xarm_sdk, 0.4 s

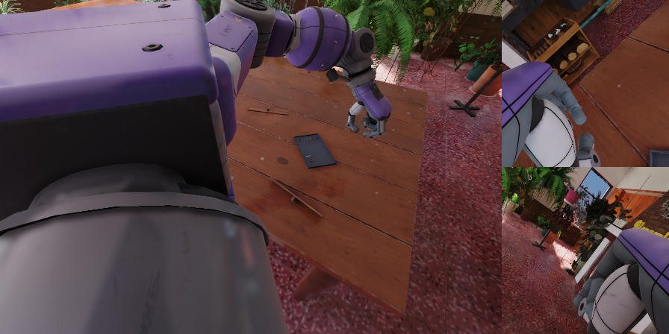R 553 -150 76, 47 27 -84, 73 42 54, 0, tips 21 44 80, 17 47 124, 6 44 75, -10 40 66. L 517 436 105, 1 -3 -100, -53 85 -3, 5, tips 17 -33 106, 18 -61 108, 6 -43 74, -10 -41 66. Base. Head 78 50. Camera 121 75 479, 13 63 -77, 98 -21 0
right.set_servo_cartesian([553.3, -150.2, 75.7, 147.1, 0.1, 119.9])
right.set_gripper_position(0)
right.move_thumb(20.9, 44.2, 80.5)
right.move_index(17.4, 46.7, 124.2)
right.move_middle(6.3, 43.9, 74.5)
right.move_ring(-9.9, 40.4, 66.1)
left.set_servo_cartesian([516.8, 435.6, 105.2, -178.5, -0.4, -148.0])
left.set_gripper_position(40)
left.move_thumb(17.4, -32.7, 106.1)
left.move_index(17.9, -61.2, 107.8)
left.move_middle(6.5, -43.2, 74.4)
left.move_ring(-10.3, -40.6, 66.2)
base.move(0.0, 0.0, 0.0)
head.move(78.0, 50.0)

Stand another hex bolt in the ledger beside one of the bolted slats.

right.set_servo_cartesian([553.4, -150.2, 75.9, 147.0, 0.1, 119.9])
right.move_thumb(21.0, 44.6, 81.1)
right.move_index(16.9, 47.7, 124.9)
right.move_middle(6.3, 43.9, 74.6)
right.move_ring(-9.9, 40.4, 65.6)
left.set_servo_cartesian([481.0, 446.7, 75.6, -177.4, -0.3, -165.6])
left.set_gripper_position(42)
left.move_thumb(17.4, -32.5, 106.2)
left.move_index(17.4, -60.8, 107.6)
left.move_middle(6.4, -43.2, 74.6)
left.move_ring(-10.3, -40.6, 66.3)
base.move(0.1, -0.2, 0.0)
